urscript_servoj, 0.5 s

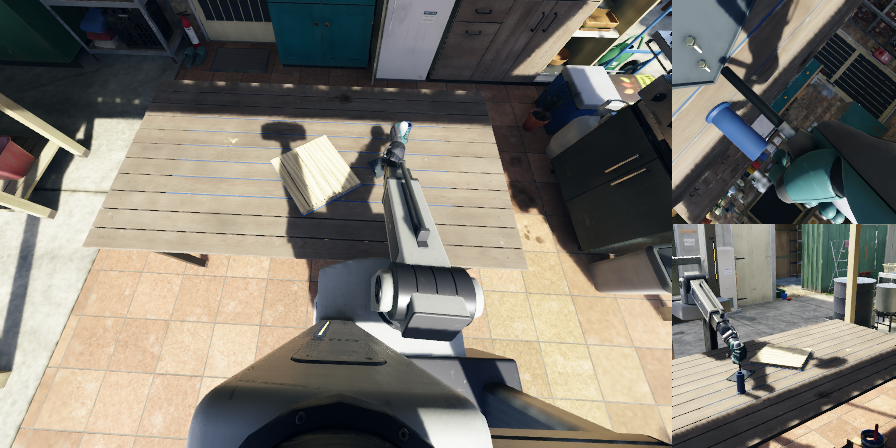R joints 3 63 61 -142 -24 52, 735 -118 141, 59 -81 -7, 80 59 -13, 0, tips 35 65 102, 18 32 74, 5 29 74, -8 26 68, -20 27 69. Torso joints 690. Base. Camera 10 173 884, 36 1 -93, 3 -100 0
servoj([0.0466, 1.1015, 0.061, -2.4779, -0.4105, 0.9152])
rq_move(255)
set_thumb([0.035, 0.065, 0.102])
set_index([0.018, 0.032, 0.074])
set_middle([0.005, 0.029, 0.074])
set_ring([-0.008, 0.026, 0.068])
set_little([-0.020, 0.027, 0.069])
set_torso([0.690])
set_base([0.000, 0.000, 0.0000])

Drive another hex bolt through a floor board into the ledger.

servoj([0.0046, 1.1580, 0.054, -1.8978, -0.6083, 0.6181])
set_thumb([0.034, 0.067, 0.101])
set_index([0.020, 0.032, 0.074])
set_ring([-0.008, 0.027, 0.054])
set_little([-0.018, 0.027, 0.048])
set_base([0.000, 0.000, -0.0001])
